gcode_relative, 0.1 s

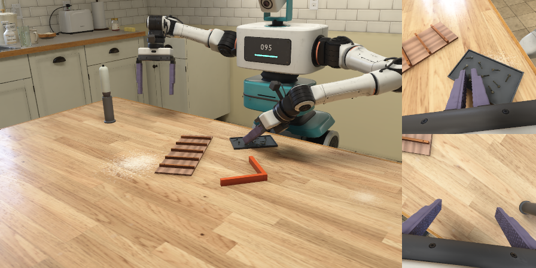R 424 -328 889, 21 11 -97, 46 -89 0, 117. L 424 110 788, -8 -74 -67, -99 10 0, 11. Base. Camera 1455 799 1275, -71 -62 -35, -65 76 -3

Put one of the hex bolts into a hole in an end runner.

T2 G91 G1 X0.1 Y0.0 Z-1.0 A0.0 B0.0 C-0.3 S11.0
